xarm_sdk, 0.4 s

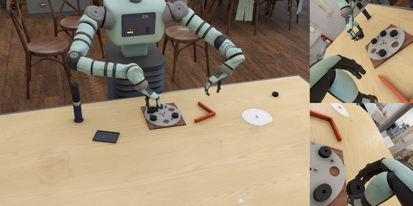R 500 -30 101, 1 1 -100, 72 69 1, 30, tips 12 17 104, 20 59 105, 5 60 105. L 522 272 162, 0 0 -100, -17 99 0, 46, tips 13 -10 105, 20 -69 106, 6 -68 105. Base. Camera 1901 -444 1050, -81 24 -53, 28 96 2
right.set_servo_cartesian([500.1, -30.4, 100.7, 179.2, 0.0, 134.0])
right.set_gripper_position(315)
right.move_thumb(12.4, 17.0, 104.4)
right.move_index(20.5, 59.4, 104.8)
right.move_middle(5.1, 59.7, 105.0)
left.set_servo_cartesian([522.4, 271.7, 162.0, -179.8, -0.2, -170.3])
left.set_gripper_position(484)
left.move_thumb(12.8, -9.9, 104.7)
left.move_index(20.4, -68.5, 105.5)
left.move_middle(5.8, -68.3, 105.5)
base.move(0.0, 0.0, 0.0)

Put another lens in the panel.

right.set_servo_cartesian([500.7, 32.7, 58.5, 178.7, 0.1, 144.5])
right.set_gripper_position(160)
right.move_thumb(13.0, 25.0, 102.5)
right.move_index(19.2, 55.3, 104.2)
right.move_middle(5.2, 55.5, 103.9)
left.set_servo_cartesian([522.4, 272.0, 161.9, -179.8, -0.2, -170.3])
left.move_thumb(12.8, -10.0, 104.7)
left.move_index(20.4, -68.3, 105.5)
left.move_middle(5.7, -68.0, 105.4)
